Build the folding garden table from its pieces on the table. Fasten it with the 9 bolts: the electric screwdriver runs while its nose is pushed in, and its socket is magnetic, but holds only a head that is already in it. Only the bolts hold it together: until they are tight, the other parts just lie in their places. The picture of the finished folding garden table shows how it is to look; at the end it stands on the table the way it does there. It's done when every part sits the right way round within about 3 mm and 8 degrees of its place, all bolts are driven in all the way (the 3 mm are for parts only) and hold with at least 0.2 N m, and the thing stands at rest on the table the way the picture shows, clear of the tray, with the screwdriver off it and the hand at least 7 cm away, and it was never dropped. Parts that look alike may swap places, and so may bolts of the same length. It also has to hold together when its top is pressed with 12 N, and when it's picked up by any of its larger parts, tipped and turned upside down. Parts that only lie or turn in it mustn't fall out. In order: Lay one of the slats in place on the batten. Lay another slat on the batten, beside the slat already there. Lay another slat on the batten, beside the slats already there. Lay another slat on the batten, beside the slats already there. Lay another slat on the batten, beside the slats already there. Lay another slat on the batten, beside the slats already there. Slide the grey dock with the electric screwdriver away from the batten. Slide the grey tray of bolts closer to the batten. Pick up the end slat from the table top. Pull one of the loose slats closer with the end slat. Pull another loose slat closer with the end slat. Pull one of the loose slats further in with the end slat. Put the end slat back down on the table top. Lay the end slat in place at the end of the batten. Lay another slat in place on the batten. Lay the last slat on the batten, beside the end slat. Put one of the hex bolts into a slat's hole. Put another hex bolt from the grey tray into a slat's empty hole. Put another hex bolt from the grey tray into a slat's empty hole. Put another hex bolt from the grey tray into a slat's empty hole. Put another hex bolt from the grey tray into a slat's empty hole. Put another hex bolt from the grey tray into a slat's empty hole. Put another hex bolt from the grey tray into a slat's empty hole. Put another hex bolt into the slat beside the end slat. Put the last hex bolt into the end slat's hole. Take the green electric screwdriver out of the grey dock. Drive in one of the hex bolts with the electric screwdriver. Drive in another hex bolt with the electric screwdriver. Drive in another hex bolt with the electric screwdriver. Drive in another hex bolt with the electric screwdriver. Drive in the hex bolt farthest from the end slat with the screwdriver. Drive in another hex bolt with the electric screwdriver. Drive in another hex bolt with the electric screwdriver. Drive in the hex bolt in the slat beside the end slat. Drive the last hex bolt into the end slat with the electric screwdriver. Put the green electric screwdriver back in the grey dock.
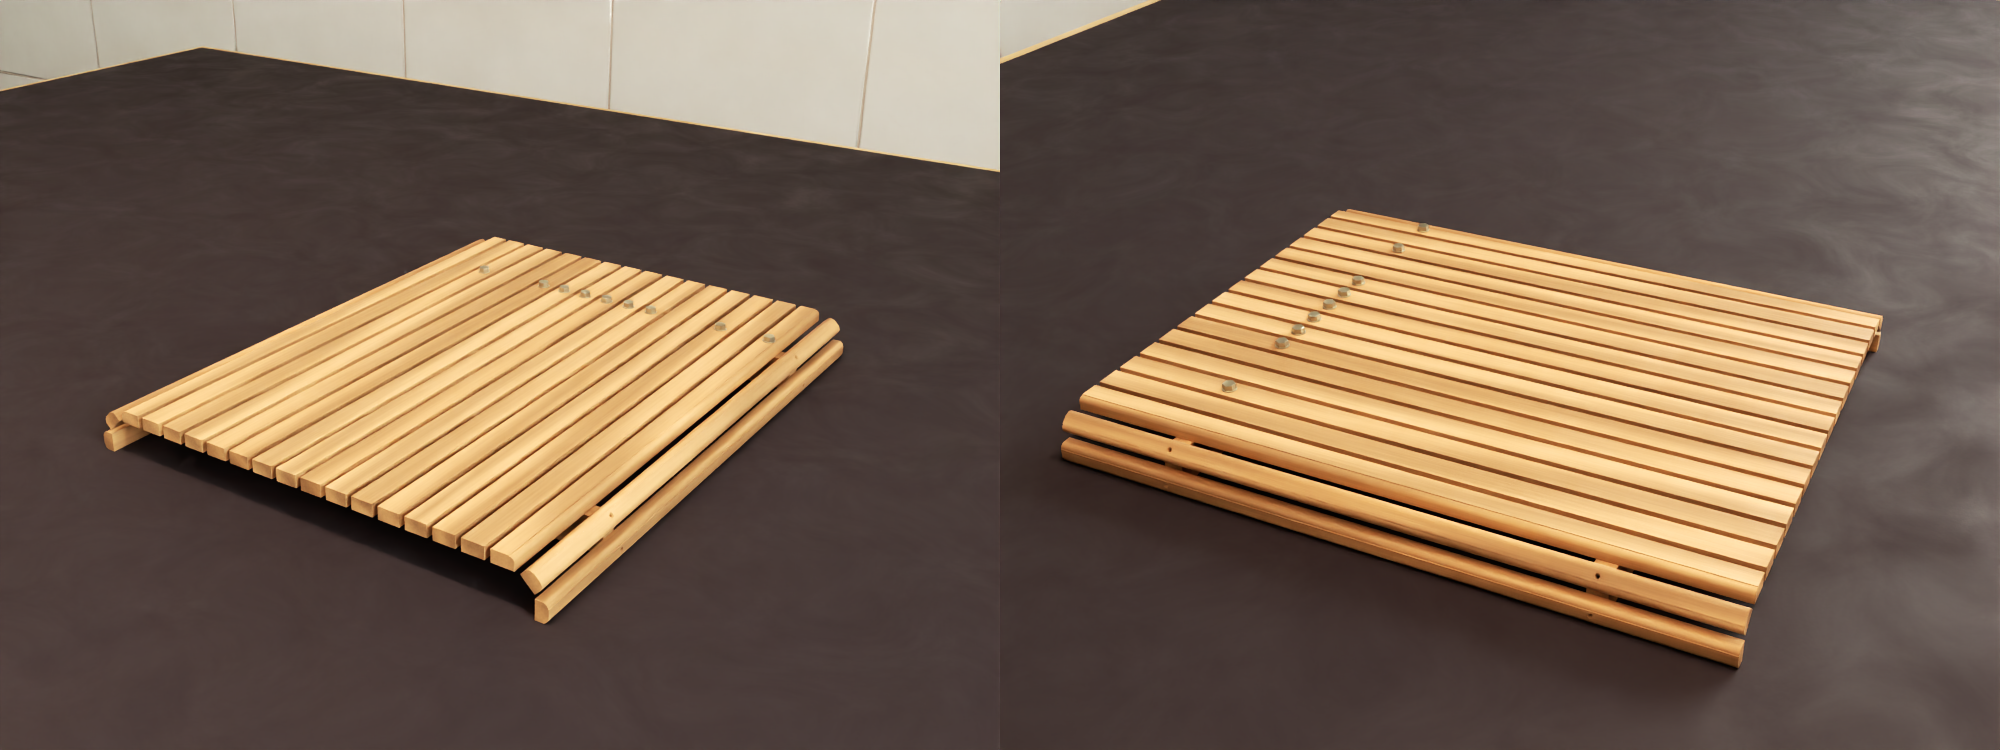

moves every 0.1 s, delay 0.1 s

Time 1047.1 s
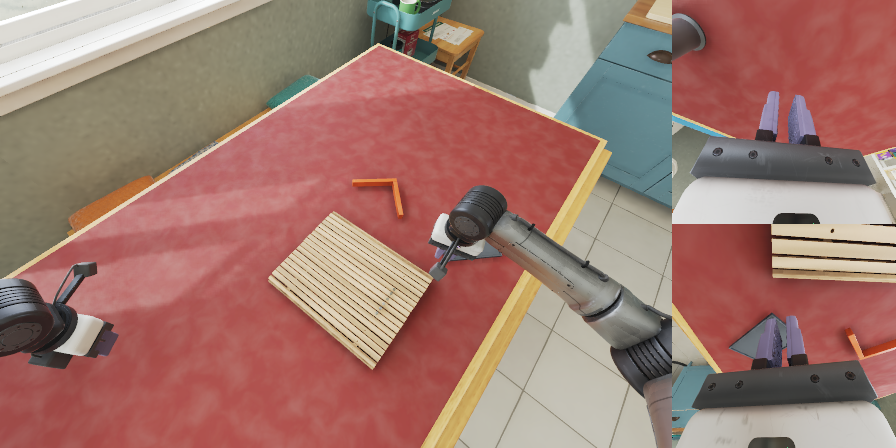C557 R564650332500600508412496547010e615610266 L392640275504600499599496485015e346572212 E500558

R540512537497508501500
R540515536497508501500
R539518536496508501500
R536519533496508500500
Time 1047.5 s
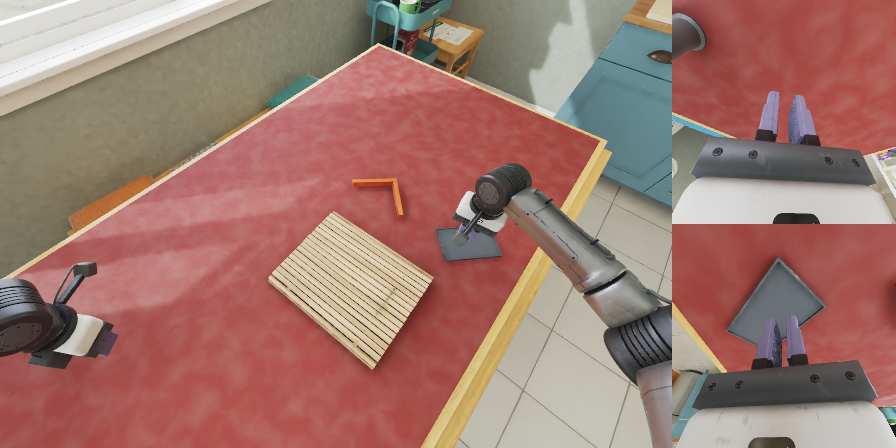C557 R579654346498600503417497556010e612608270 L392640275503600499599496485015e346572212 E500558

R530517528497507500500
R522512520499505500500
R514508513499503499500
R506504506
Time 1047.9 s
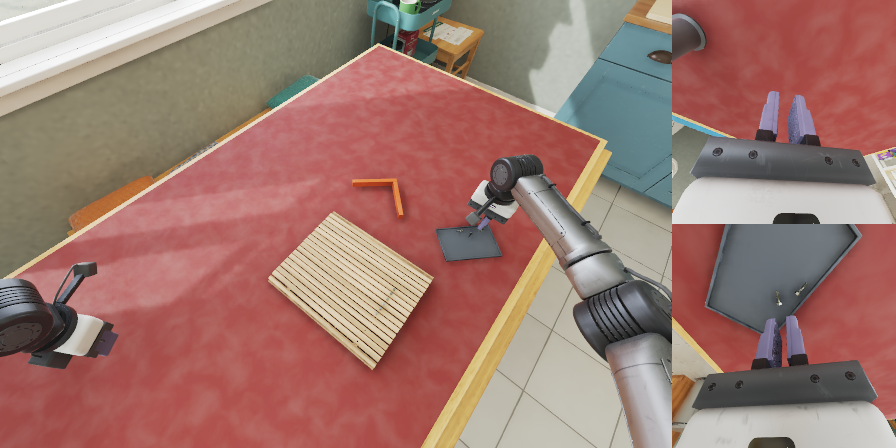C557 R592661357497600498423499564010e602606278 L392640275503600499599497485015e346572212 E500558

hold
hold
hold
hold
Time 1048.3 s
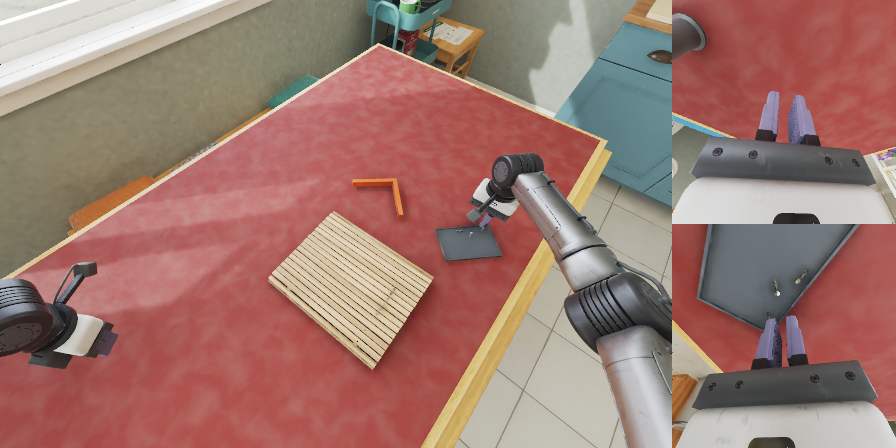C557 R594662359498600497424500565010e600605280 L392640275503600499599496485015e346572212 E500558

hold
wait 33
R498500498
R495501495
R491503489
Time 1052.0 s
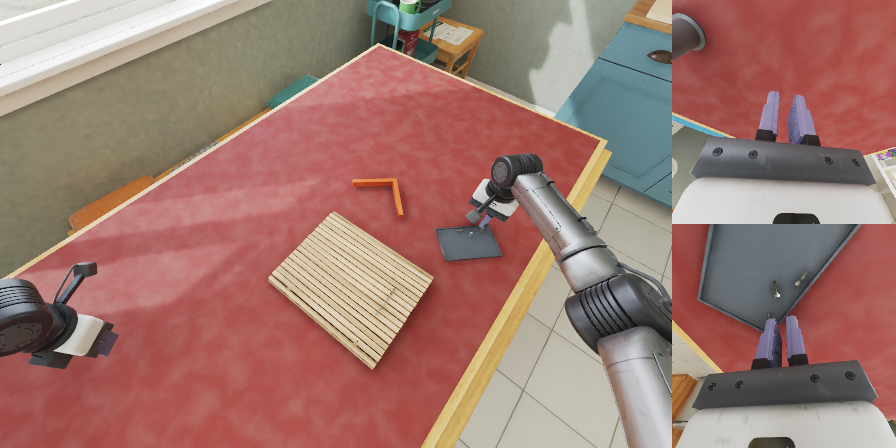C557 R593662358498600498424500565010e600605280 L392640275504600499599496485015e346572212 E500558

R487505483
R486507480500499501500
R486507481
R490507487e509504491
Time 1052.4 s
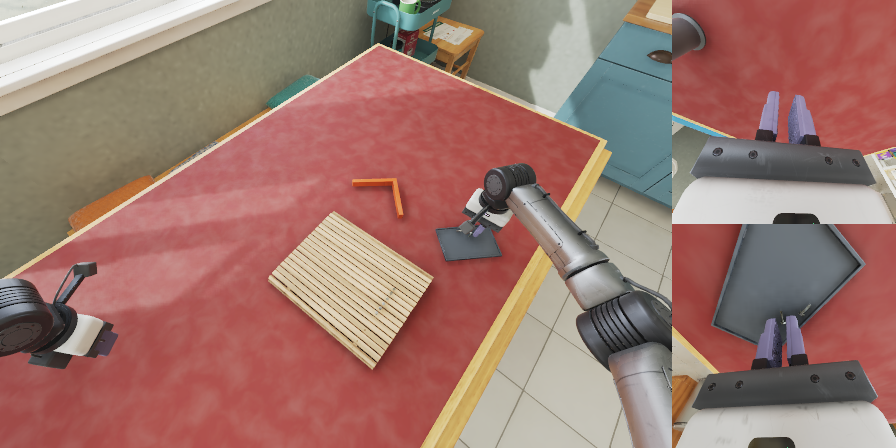C557 R588664352498600498423500564010e605609275 L392640275504600499599496485015e346572212 E500558

R494508493500500500500
R498506498
R499504499
hold
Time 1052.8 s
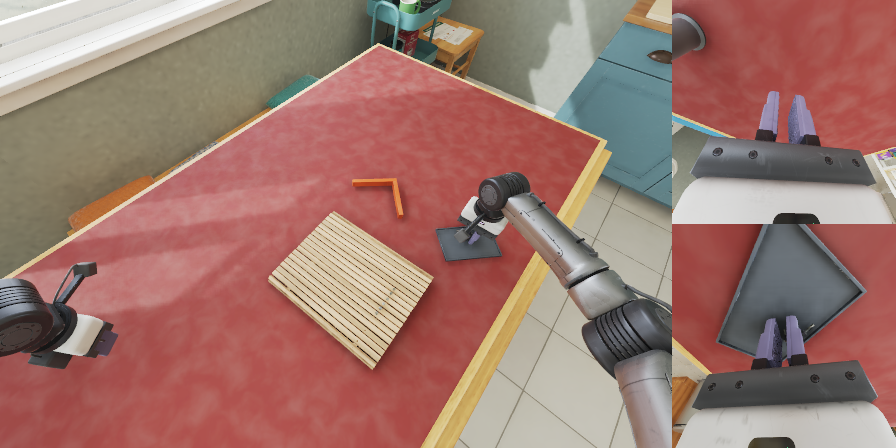C557 R586667349498600498423500564010e607611272 L392640275504600499599496485015e346572212 E500558

R500501500
R501500500500500500490
hold
R500500500
hold
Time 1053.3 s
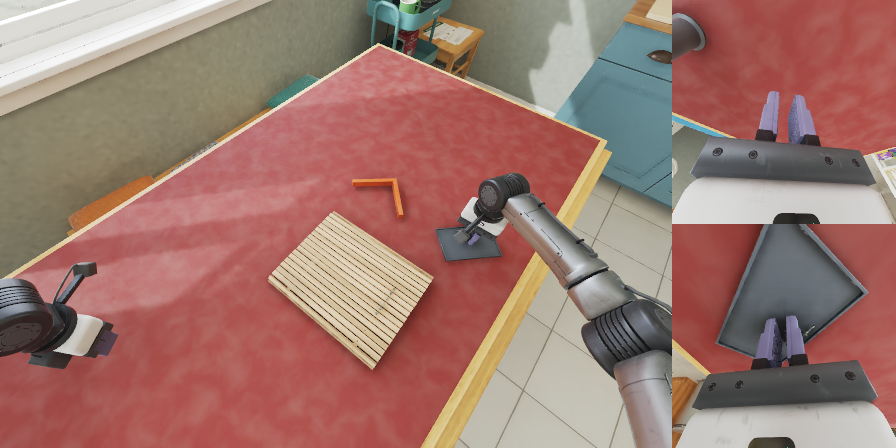C557 R586667349498600498423500564007e607611272 L392640275504600499599496485015e346572212 E500558

hold
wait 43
R500499500
R500497500
R500494500500502500500
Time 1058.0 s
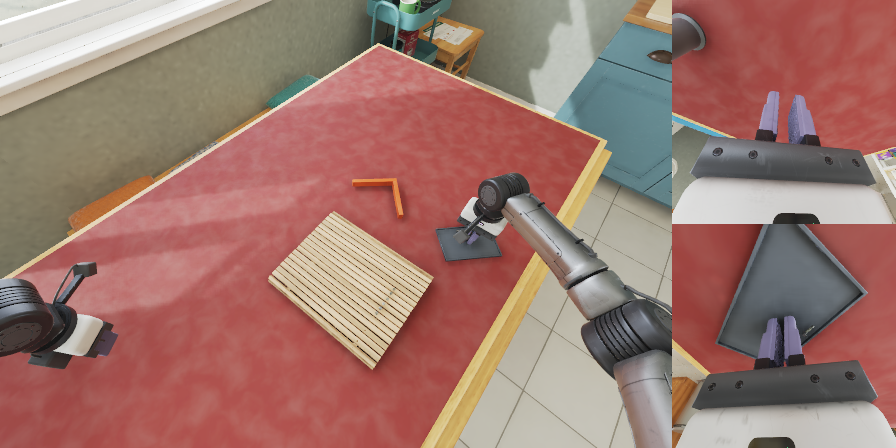C557 R586667349498600498423500564006e607611272 L392640275504600499599496485015e346572212 E500558

R500490500500506500500
R499488499500514500500
R499487498500525500500
R498489497500534500500
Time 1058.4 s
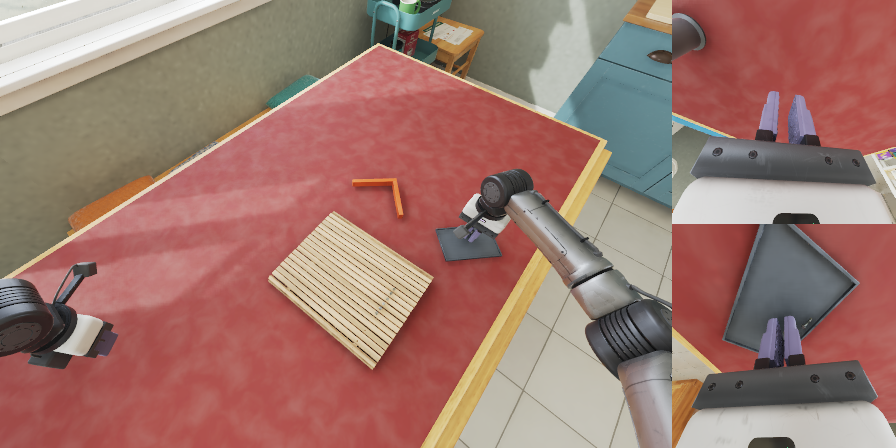C557 R586663348498600498430500572006e608610271 L392640275504600499599496485015e346572212 E500558

R498494497500540500500
R498500496500541500500
R498505496500539500500
R498510497500534500500
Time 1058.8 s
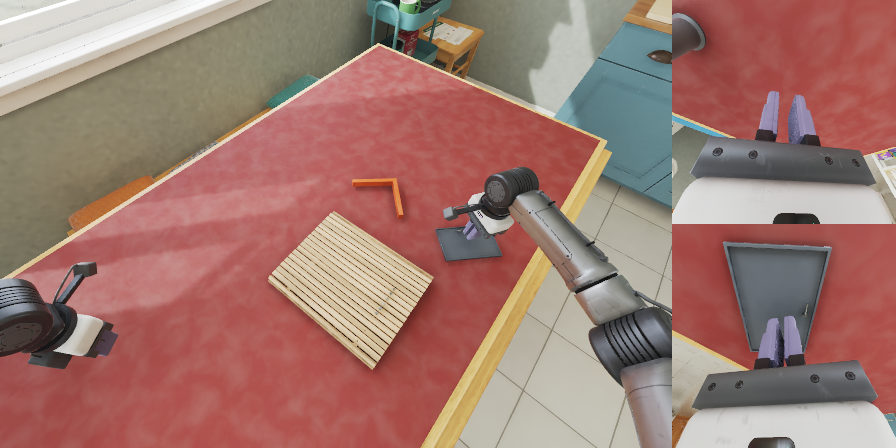C557 R585661347497600500478499597006e609612269 L392640275504600499599496485015e346572212 E500558

R499512498500525500500e499506496
R499512499500516500500
R500510499
R500507499500502500500
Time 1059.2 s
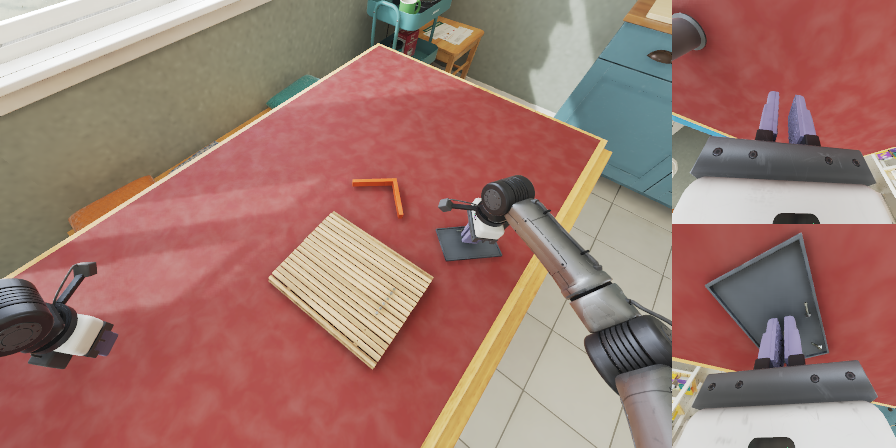C557 R584665346498600501516499599006e609615267 L392640275504600499599496485015e346572212 E500558

R500504500
hold
hold
hold
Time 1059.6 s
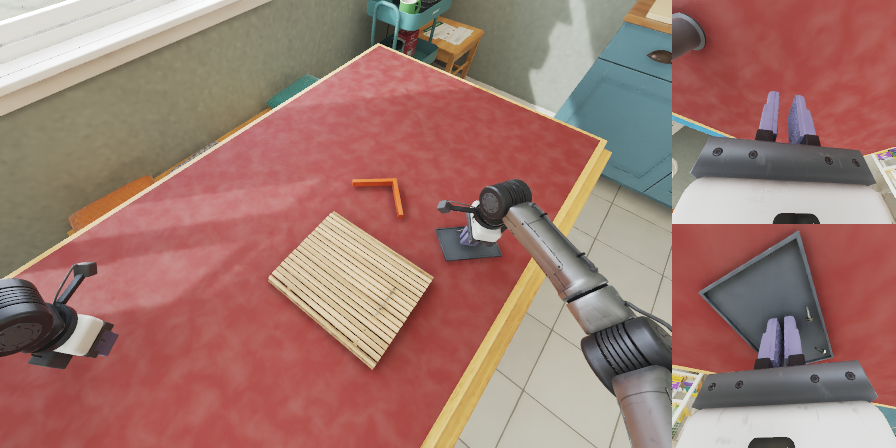C557 R584667345498600501517499598006e608616267 L392640275504600499599496485015e346572212 E500558

hold
hold
hold
hold
R500500500500500500515
R500500500500500500506
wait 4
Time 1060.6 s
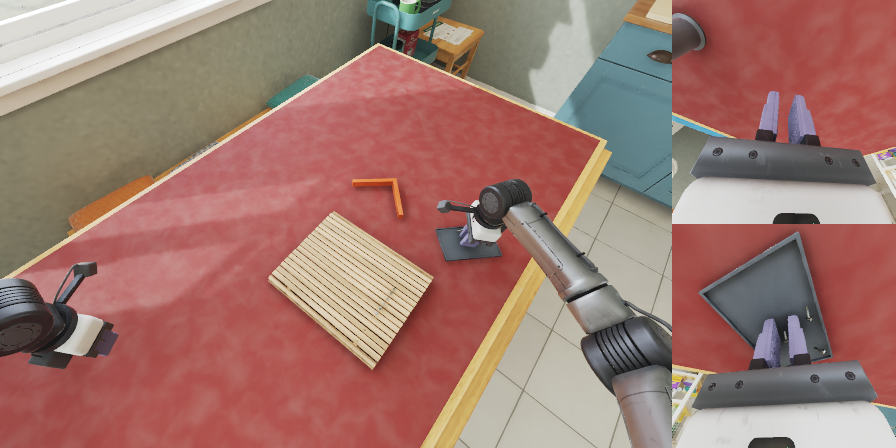C557 R584667345498600501517499599018e608616267 L392640275504600499599496485015e346572212 E500558

hold
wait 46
R500497500
R500493500500500501500
R502487500501500504500
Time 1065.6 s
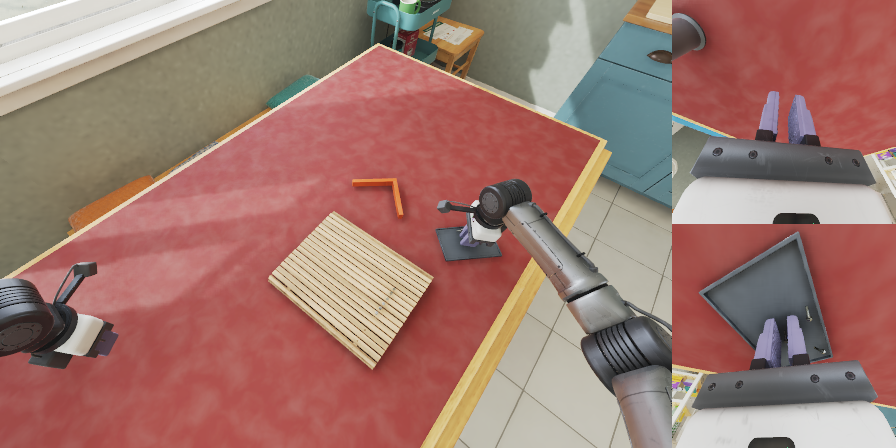C557 R584667345498600501517499599012e608616267 L392640275504600499599496485015e346572212 E500558

R504482499501500508500
R507478498502500515500
R510476498503500522500
R515479498505500529500
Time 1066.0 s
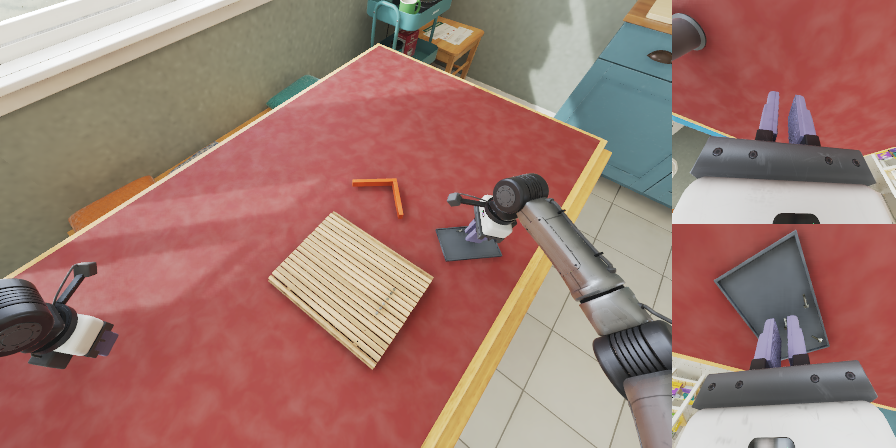C557 R586660345486599503517500599012e612615265 L392640275504600499599496485015e346572212 E500558

R518484498505500533500
R519494497505500535500
R518503497506500534500
R516511498505501531500
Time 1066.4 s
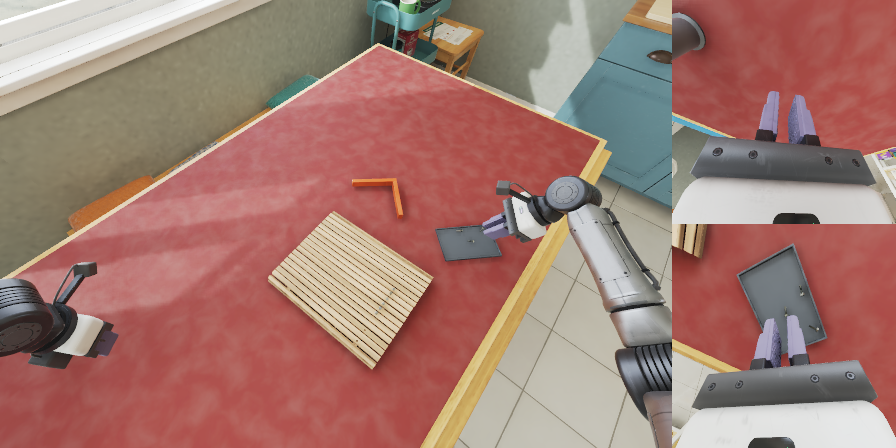C557 R593654344444582508517501599012e617616259 L392640275504600499599496485015e346572212 E500558

R513512498504500525500
R508510499503500517500
R505507500502500510500
hold
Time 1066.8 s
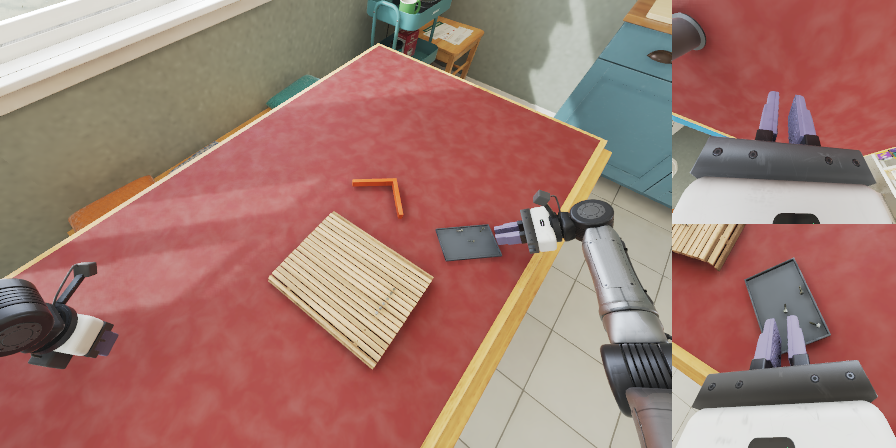C557 R599658343418555513517502599012e612619261 L392640275503600499599496485015e346572212 E500558

R500501500500500501500
hold
hold
hold
hold
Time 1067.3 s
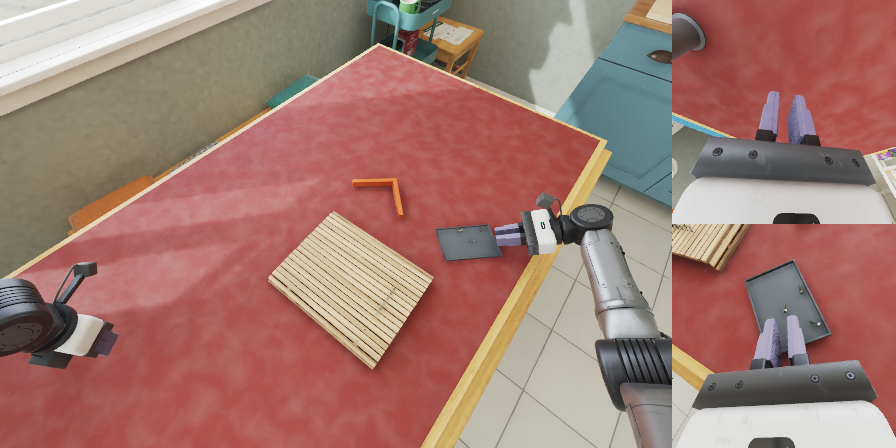C557 R599659343416552513517502599012e611619262 L392640275504600499599496485015e346572212 E500558

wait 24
R497500500
R492501501
R485503502
R479504503
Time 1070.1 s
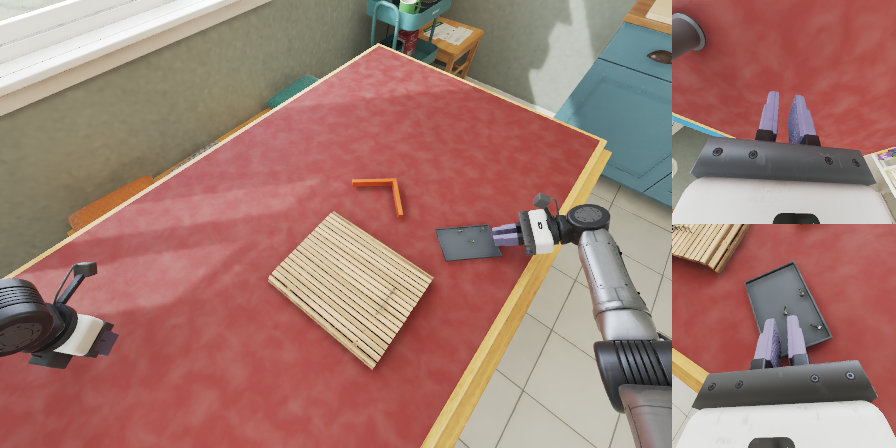C557 R597659344416552513517502599012e611620262 L392640275504600499599496485015e346572212 E500558

R476506504
R477508504
R483508503
R491509501
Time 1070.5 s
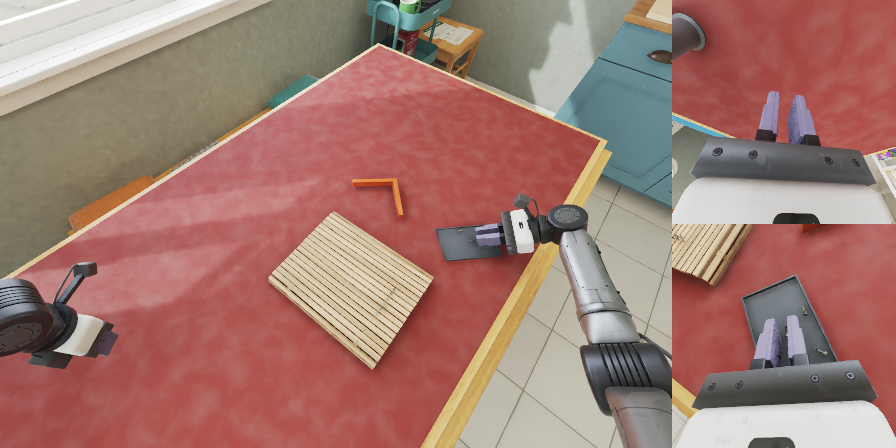C557 R587662345416552513517502599012e608623261 L392640275503600499599496485015e346572212 E500558

R497507500
R500504500
hold
R500501500
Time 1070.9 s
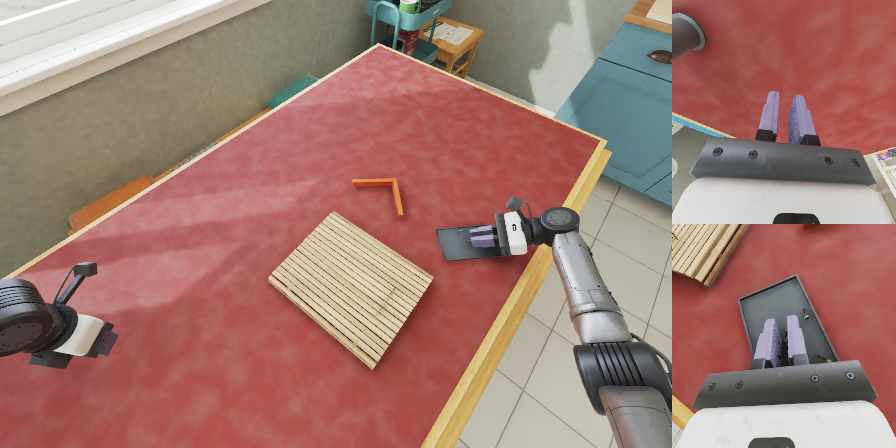C557 R586664345416552513517502599012e606624262 L392640275504600499599496485015e346572212 E500558

R499501500499500500488
hold
hold
hold
hold
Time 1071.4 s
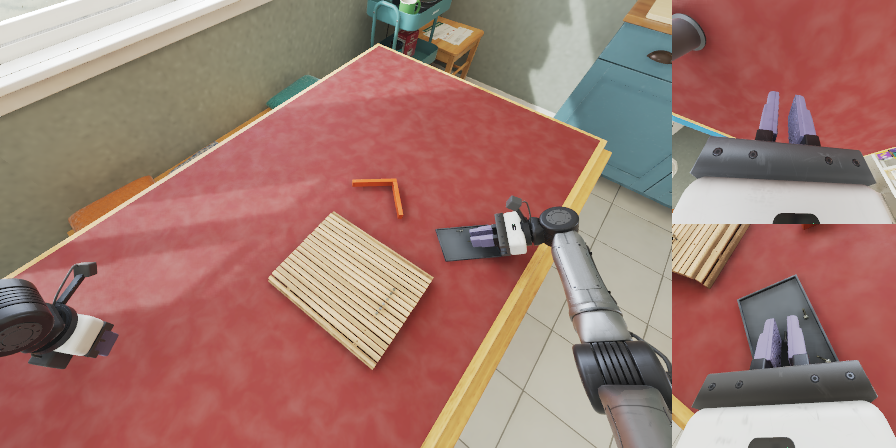C557 R586664345416552513517502599008e606624262 L392640275504600499599496485015e346572212 E500558

hold
hold
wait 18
R500498499
R500493499
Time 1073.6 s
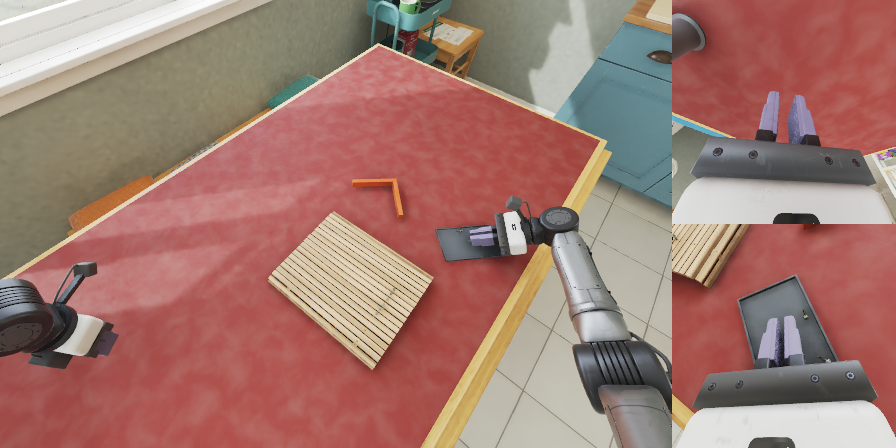C557 R586664345416552513517502599006e606624262 L392640275504600499599496485015e346572212 E500558

R498485499501500498500
R495479497501500496500e515498488
R489476493502498491500
R481475489504497486500
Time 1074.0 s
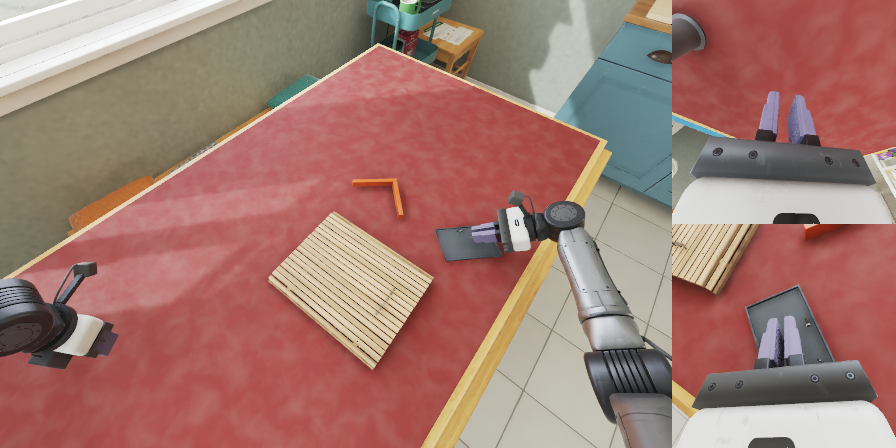C557 R584658344418556513517501599006e610624259 L392640275504600499599496485015e346572212 E500558

R470480484505495479500
R462485479506493474500
R458492477506492471500
R458496477505491470500
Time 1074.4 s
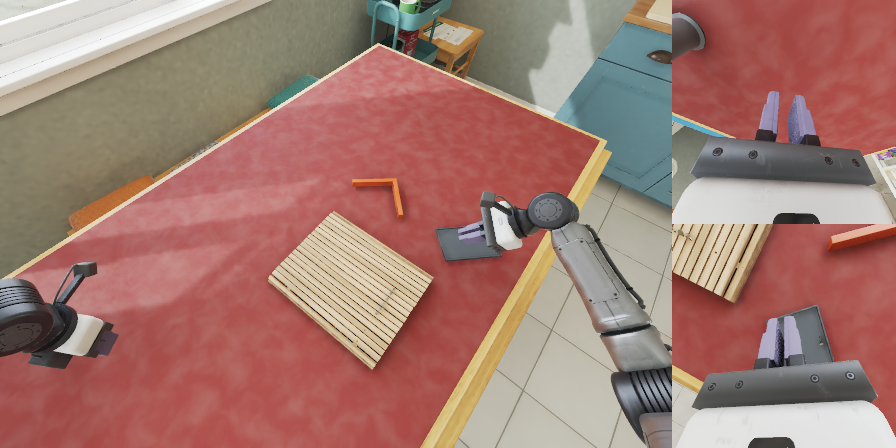C557 R571650337440579513507489599006e617622253 L392640275504600499599496485015e346572212 E500558

R457499476503490469500
R456501476502489469500
R456503476500489470500
R457504477499489470500
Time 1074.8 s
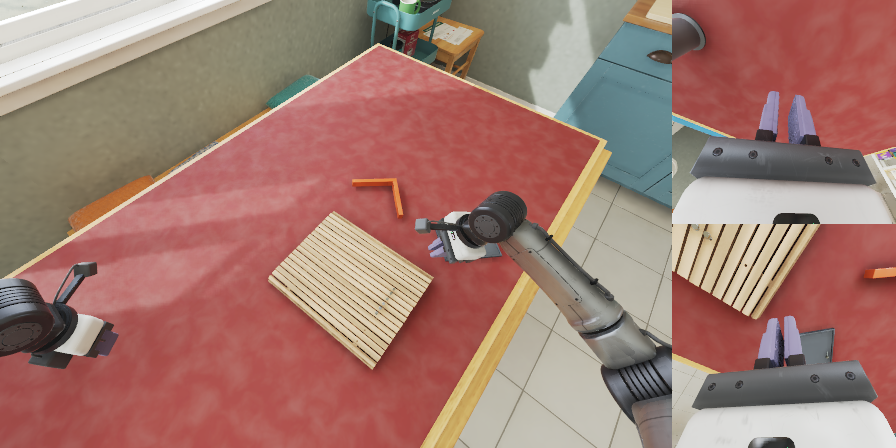C557 R553650327478597512486485598006e615620258 L392640275504600499599496485015e346572212 E500558

R463507480498490473500
R468510483498491477500e467498527
R476515487498493483500e476493522
R484517491498496488500e484491517
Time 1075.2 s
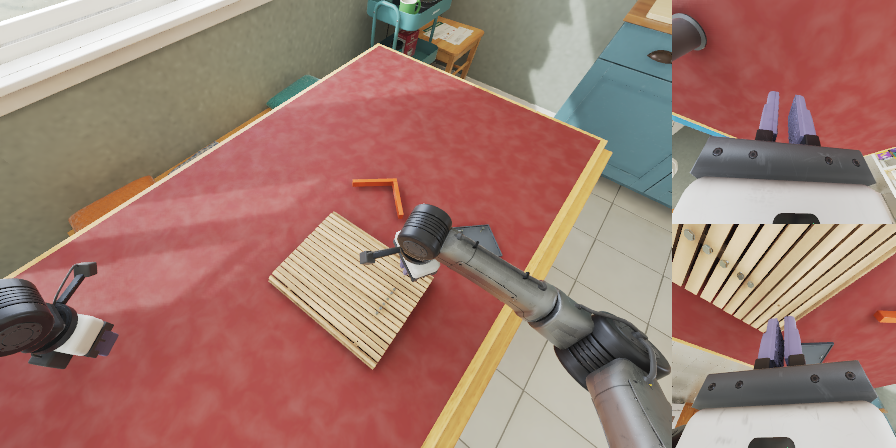C557 R538653319513599509469495595006e601620269 L392640275503600499599496485015e346572212 E500558

R492515495498498494500e492493510
R498511498499499498500
R500506499e501497502
hold
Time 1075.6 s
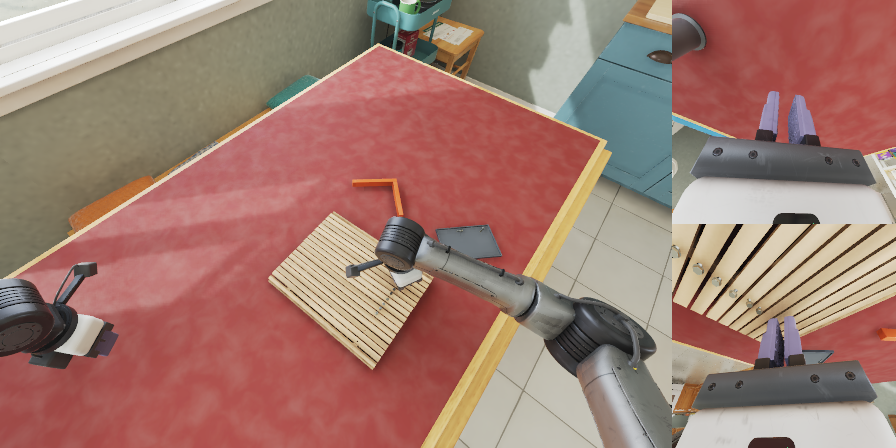C557 R535658317521597508466500594006e597618274 L392640275503600499599496485015e346572212 E500558

hold
hold
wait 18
R500501500
R500502500
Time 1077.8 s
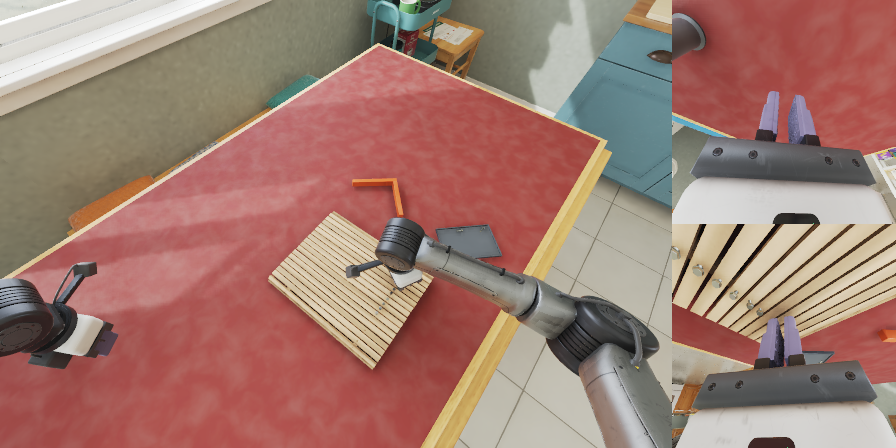C557 R535658317521597508466500594006e597617275 L392640275504600499599496485015e346572212 E500558

R500503500
R500503500
R500503500
hold
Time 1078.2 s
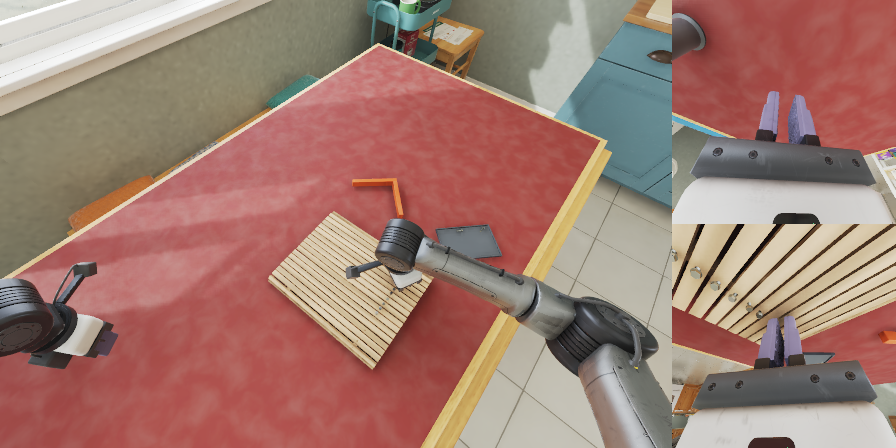C557 R535659317521597508466499594006e597617274 L392640275504600499599496485015e346572212 E500558

R500502499
hold
hold
hold
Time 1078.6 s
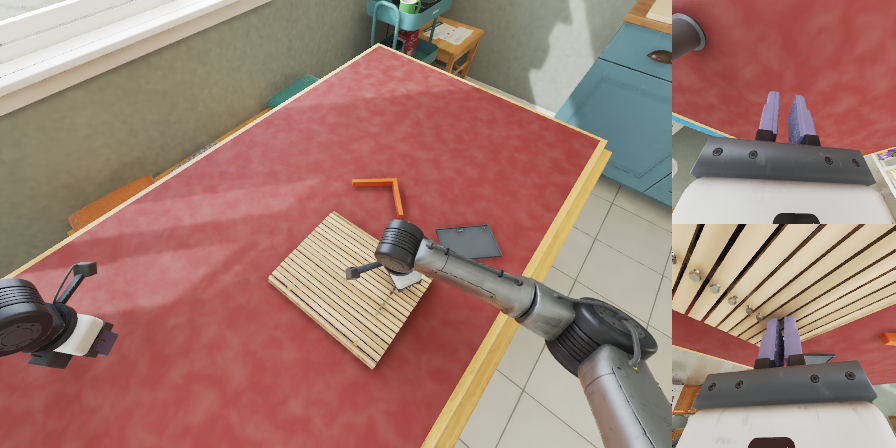C557 R535660317521597508466499594006e597618274 L392640275504600499599496485015e346572212 E500558

hold
hold
hold
hold
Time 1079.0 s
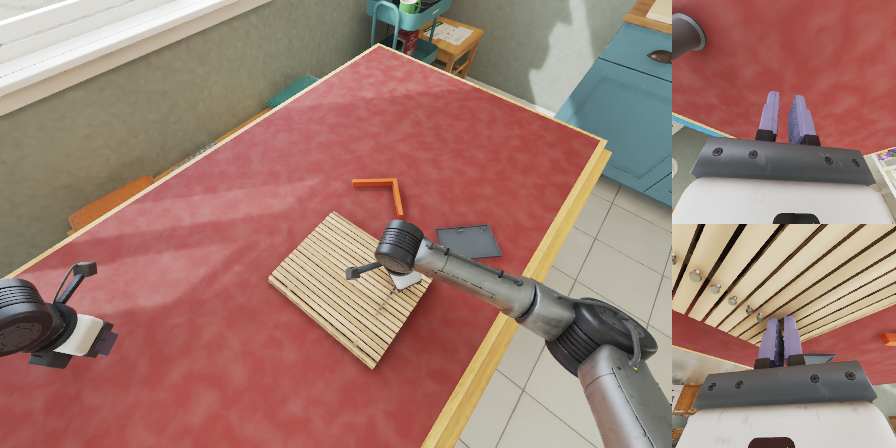C557 R535660317521597508466499594006e597618274 L392640275504600499599496485015e346572212 E500558

R500501500
hold
hold
hold
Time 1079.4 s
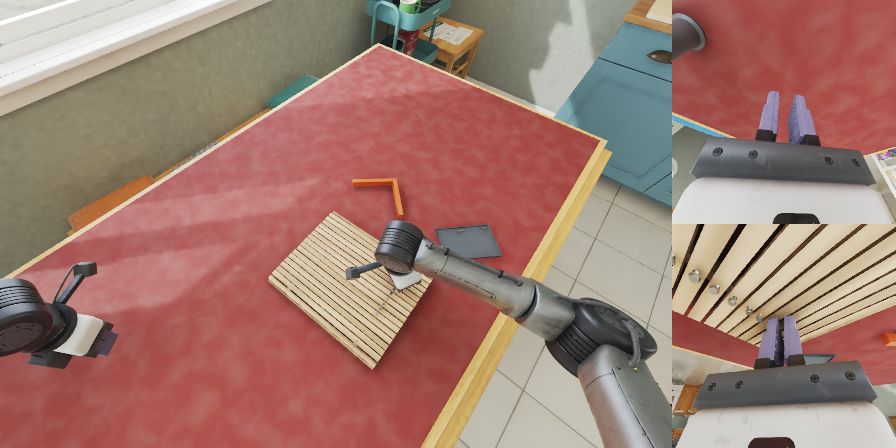C557 R535660317521597508466499594006e597618274 L392640275504600499599496485015e346572212 E500558

hold
hold
hold
R500500500500500500515
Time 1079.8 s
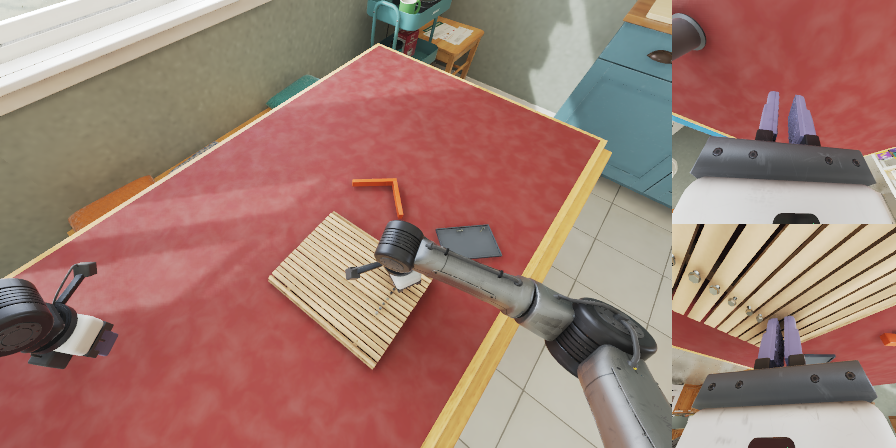C557 R535660317521597508466499594006e597618274 L392640275504600499599496485015e346572212 E500558

R500500500500500500506
hold
hold
hold
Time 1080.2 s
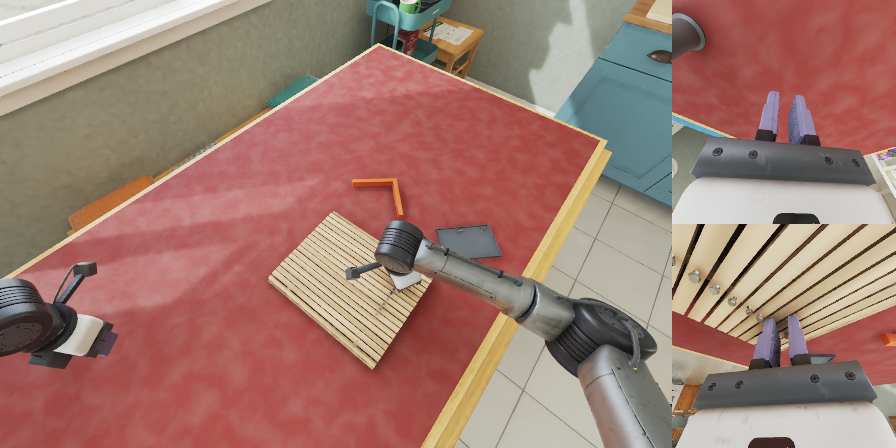C557 R535660317521597508466499594018e597618274 L392640275504600499599496485015e346572212 E500558

hold
hold
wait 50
R500499500
R500495500500500500497
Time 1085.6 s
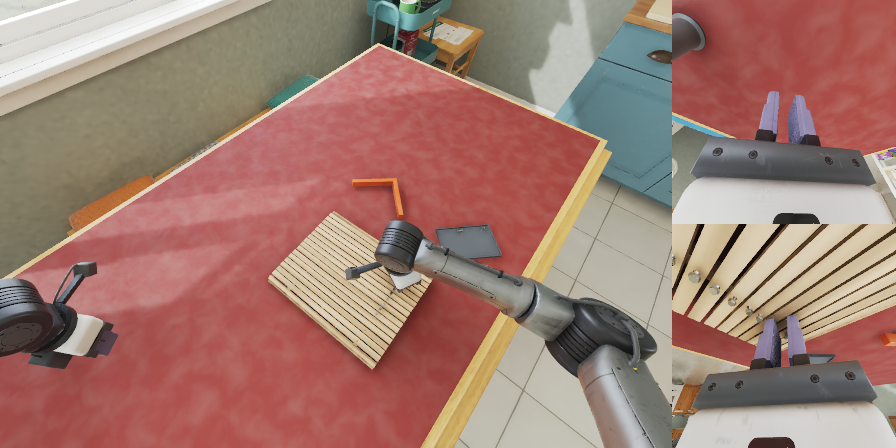C557 R535660317521597508466499594012e597618274 L392640275504600499599496485015e346572212 E500558

R500489500500500500506
R502483502
R507480505499499500500
R514480509499497501500e513479505
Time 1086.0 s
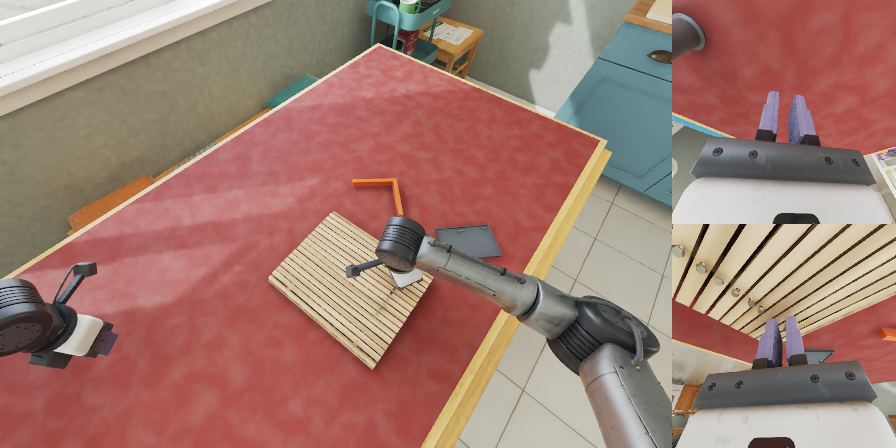C557 R535656317521597508466499594008e598616275 L392640275504600499599496485015e346572212 E500558

R525484516498495502500e521473503
R535488523497493503500
R541494526497492504500
R544498528497492504500
